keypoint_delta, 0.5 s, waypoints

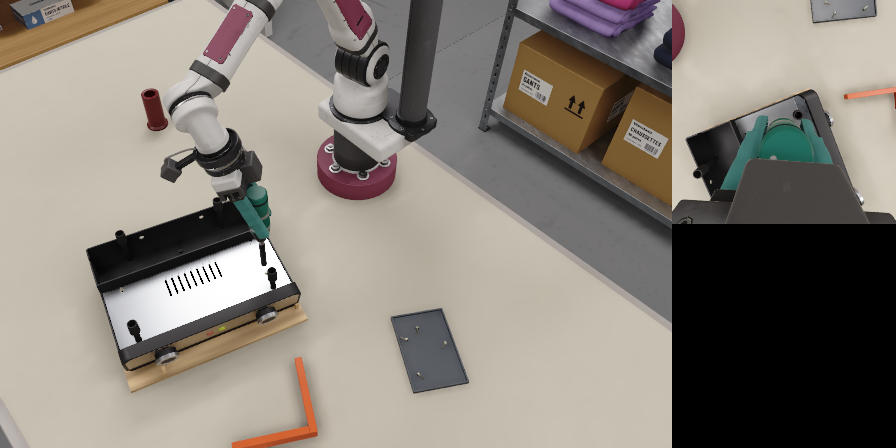R -108 767 661, 32 95 0, 0 0 -100, 35. Camera 970, 1 76 65, 100 -1 0

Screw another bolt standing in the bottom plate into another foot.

R498499507492504437473505512
